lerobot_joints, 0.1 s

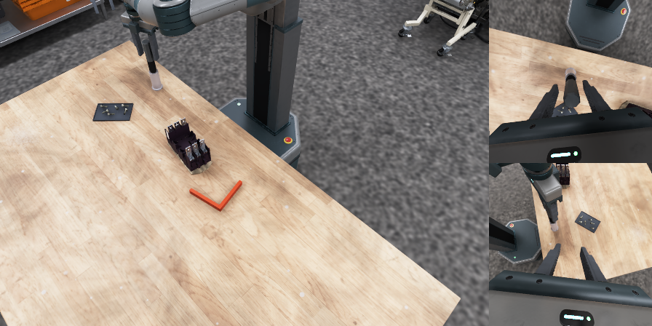R joints 88 84 -85 123 -72 67 -34, 478 -356 296, 17 47 -86, 94 -35 0, 50. L joints 91 -5 -103 100 89 -77 126, 444 -158 172, -1 1 -100, -36 93 1, 62. Torso joints 750. Base. Camera 1005 968 1083, -41 -42 -81, -72 70 0
{"right_j1.pos": 88.1, "right_j2.pos": 83.9, "right_j3.pos": -85.2, "right_j4.pos": 123.0, "right_j5.pos": -72.5, "right_j6.pos": 66.6, "right_j7.pos": -33.7, "right_grip.pos": 39, "left_j1.pos": 91.5, "left_j2.pos": -5.4, "left_j3.pos": -102.9, "left_j4.pos": 99.5, "left_j5.pos": 89.5, "left_j6.pos": -77.3, "left_j7.pos": 125.8, "left_grip.pos": 49, "t1.pos": 750.3, "forward.pos": 0.0, "left.pos": 0.0, "turn_left.pos": 0.0}

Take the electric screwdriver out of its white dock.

{"right_j1.pos": 88.1, "right_j2.pos": 83.9, "right_j3.pos": -85.2, "right_j4.pos": 123.1, "right_j5.pos": -72.5, "right_j6.pos": 66.6, "right_j7.pos": -33.7, "right_grip.pos": 39, "left_j1.pos": 90.0, "left_j2.pos": -5.6, "left_j3.pos": -104.8, "left_j4.pos": 99.2, "left_j5.pos": 87.5, "left_j6.pos": -75.6, "left_j7.pos": 126.2, "left_grip.pos": 49, "t1.pos": 751.1, "forward.pos": 0.0, "left.pos": 0.1, "turn_left.pos": 0.0}
